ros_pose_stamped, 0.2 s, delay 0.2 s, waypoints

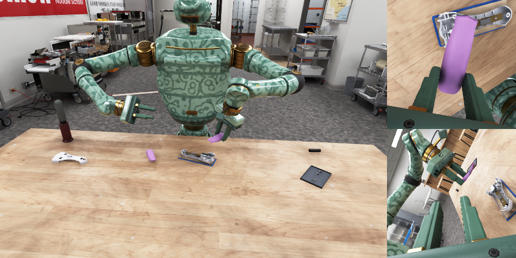R 439 -141 944, 20 98 -4, 62 -15 -77, 24. L 474 146 877, -19 -22 -96, -65 -70 29, 30. Base. Camera 1311 99 1326, -89 -7 -45, -8 100 1
right_pose: {position: {x: 0.4387, y: -0.1408, z: 0.9435}, orientation: {x: -0.698, y: -0.178, z: -0.299, w: 0.626}}
right_gripper: {position: 0.0240}
left_pose: {position: {x: 0.4735, y: 0.1458, z: 0.8769}, orientation: {x: 0.920, y: -0.363, z: -0.049, w: 0.140}}
left_gripper: {position: 0.0304}
base: {forward: 0.0000, left: 0.0000, turn_left: 0.000}

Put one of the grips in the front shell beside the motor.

right_pose: {position: {x: 0.4436, y: -0.1079, z: 0.9435}, orientation: {x: -0.734, y: -0.022, z: -0.262, w: 0.626}}
left_pose: {position: {x: 0.4705, y: 0.1018, z: 0.8951}, orientation: {x: 0.921, y: -0.340, z: -0.058, w: 0.180}}
left_gripper: {position: 0.0284}
